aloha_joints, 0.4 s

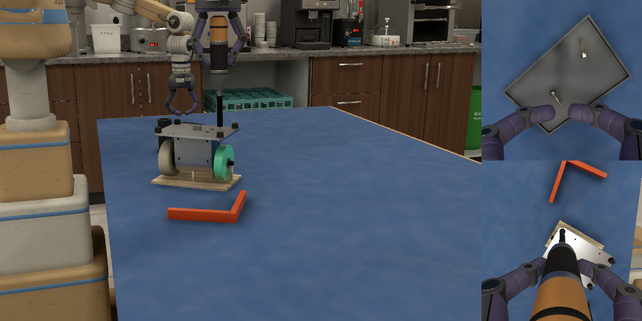R joints 129 44 -136 89 -72 27 -44, 421 -413 1044, 1 2 -100, -99 12 -1, 29, tips 0 -23 146, 0 23 146. L joints 76 19 -102 58 -69 -3 135, 458 252 802, 0 1 -100, -99 -10 0, 12, tips 0 14 130, 0 -14 131. Torso joints 547. Base. Camera 157 -1473 1139, 27 92 -27, 96 -28 0
[1.331, 0.340, -1.781, 1.009, -1.199, -0.055, 2.359, 0.09, 0.000, 0.014, 0.130, 0.000, -0.014, 0.131, 2.250, 0.764, -2.374, 1.551, -1.250, 0.472, -0.771, 0.23, 0.000, -0.023, 0.146, 0.000, 0.023, 0.146, 0.547, 0.000, 0.000, 0.000]

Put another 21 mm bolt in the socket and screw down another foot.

[1.331, 0.340, -1.781, 1.009, -1.199, -0.055, 2.359, 0.10, 0.000, 0.015, 0.131, 0.000, -0.014, 0.131, 2.247, 0.766, -2.374, 1.554, -1.248, 0.466, -0.768, 0.12, 0.000, 0.001, 0.136, 0.000, -0.011, 0.129, 0.548, 0.000, 0.000, 0.000]
